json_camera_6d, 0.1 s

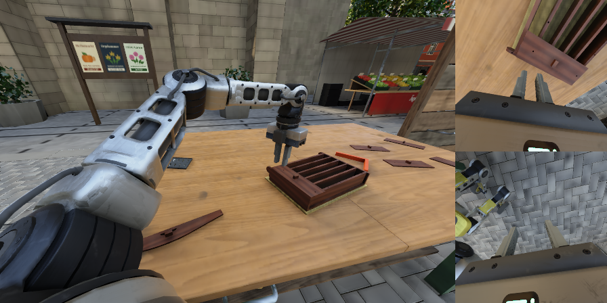R 416 142 -58, 0 90 44, 98 -10 19, 56. L 180 31 514, 0 90 44, 64 34 -69, 19. Base. Head 48 26. Camera 1134, 0 -90 -44
{"right": {"position": [0.416, 0.142, -0.058], "rotation": [-0.217, -0.428, 0.877, 0.976, -0.097, 0.194], "gripper": 0.056}, "left": {"position": [0.180, 0.031, 0.514], "rotation": [0.765, -0.284, 0.578, 0.644, 0.337, -0.686], "gripper": 0.019}, "base": [0.000, 0.000, 0.000], "head": [0.829, 0.454]}

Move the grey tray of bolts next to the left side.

{"right": {"position": [0.416, 0.142, -0.058], "rotation": [-0.217, -0.428, 0.877, 0.976, -0.098, 0.194], "gripper": 0.056}, "left": {"position": [0.151, 0.022, 0.523], "rotation": [0.654, -0.333, 0.679, 0.756, 0.289, -0.587], "gripper": 0.019}, "base": [0.000, 0.000, 0.000], "head": [0.828, 0.454]}
